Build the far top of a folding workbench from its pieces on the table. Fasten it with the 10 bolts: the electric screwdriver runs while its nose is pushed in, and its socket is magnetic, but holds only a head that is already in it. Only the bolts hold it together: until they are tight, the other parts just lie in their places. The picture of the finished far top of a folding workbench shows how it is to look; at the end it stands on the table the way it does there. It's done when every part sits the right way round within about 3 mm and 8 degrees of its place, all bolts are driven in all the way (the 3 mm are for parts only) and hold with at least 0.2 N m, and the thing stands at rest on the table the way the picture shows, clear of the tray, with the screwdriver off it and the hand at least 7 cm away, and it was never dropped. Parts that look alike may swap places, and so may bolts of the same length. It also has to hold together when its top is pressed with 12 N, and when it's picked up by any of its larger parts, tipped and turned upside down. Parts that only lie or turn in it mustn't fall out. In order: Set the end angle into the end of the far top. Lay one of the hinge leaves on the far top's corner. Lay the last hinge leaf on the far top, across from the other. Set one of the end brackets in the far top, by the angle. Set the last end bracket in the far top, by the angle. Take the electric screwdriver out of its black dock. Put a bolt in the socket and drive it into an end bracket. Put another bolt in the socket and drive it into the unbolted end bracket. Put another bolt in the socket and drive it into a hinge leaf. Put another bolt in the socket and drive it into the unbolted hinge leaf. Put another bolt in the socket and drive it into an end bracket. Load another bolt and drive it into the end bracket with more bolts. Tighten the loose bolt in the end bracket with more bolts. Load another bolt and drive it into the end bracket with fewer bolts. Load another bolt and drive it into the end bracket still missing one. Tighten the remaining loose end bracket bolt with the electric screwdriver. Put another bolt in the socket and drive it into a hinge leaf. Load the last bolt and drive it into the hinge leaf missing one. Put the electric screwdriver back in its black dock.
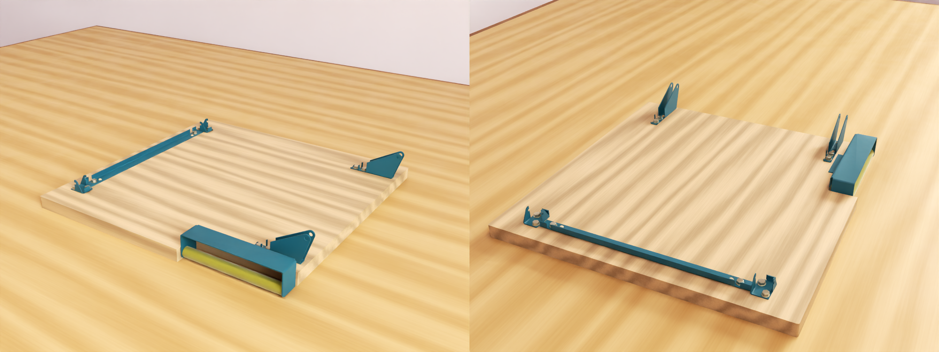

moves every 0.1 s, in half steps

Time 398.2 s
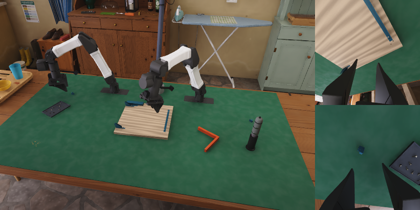C535 R341712603495600500519501402065 L500696516482598488558500419045

L626494466500458498504
L628496476500458498500
L630498484500456498503
L630502494500454500500
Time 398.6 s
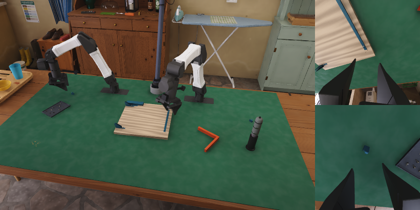C535 R340712606495600501516501401065 L522696511487598483577499436052

L631506502500454500504
L630508514500454500500
L630510523500454500503
L624514534500454500500
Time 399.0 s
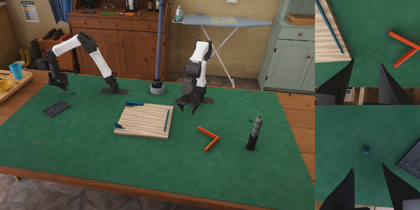C535 R340712606495600501516501401065 L544697512492598480591499459059

L620518541500454498500
L597516542500460498500
L571512536500468500500
L542508524500480500500
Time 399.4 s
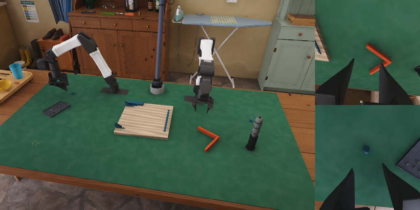C535 R340712606495600501516501401065 L562700518498598479598499483059

L521504514500490500504
hold
L503500503500498500497
hold
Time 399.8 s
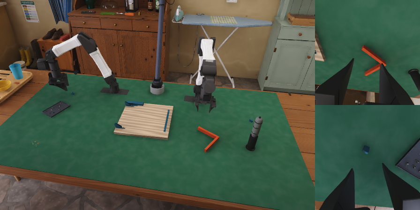C535 R340712606495600501515501401065 L564700520499598479599499487060

hold
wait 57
R502502502500506500495
R507502503500514500500
R515506503498530500486
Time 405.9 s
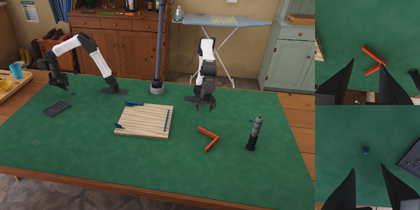C535 R340713606495600501511501401049 L564700520499598479599499487060

R525510501496550501500
R531514501497566503486
R535518501497574503500
R531518499496570501494
